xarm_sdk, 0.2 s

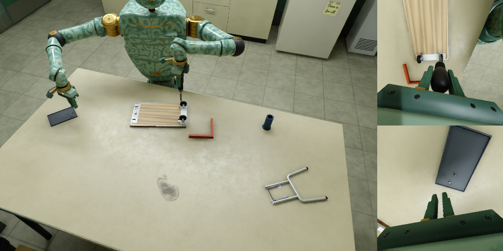R 478 -430 828, 3 7 -100, -46 -89 -7, 12. L 425 166 974, -1 -1 -100, -96 26 1, 34. Base. Camera 1477 246 1854, -65 -2 -76, -4 100 1
right.set_servo_cartesian([478.3, -430.2, 827.9, -175.9, 0.4, -27.2])
right.set_gripper_position(93)
left.set_servo_cartesian([424.6, 166.1, 974.1, 179.5, -0.4, -105.3])
left.set_gripper_position(263)
base.move(0.0, 0.0, 0.0)

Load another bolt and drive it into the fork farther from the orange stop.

right.set_servo_cartesian([479.0, -454.4, 820.4, -178.8, 0.0, -33.3])
left.set_servo_cartesian([424.6, 166.1, 974.9, 179.5, -0.4, -105.3])
left.set_gripper_position(187)
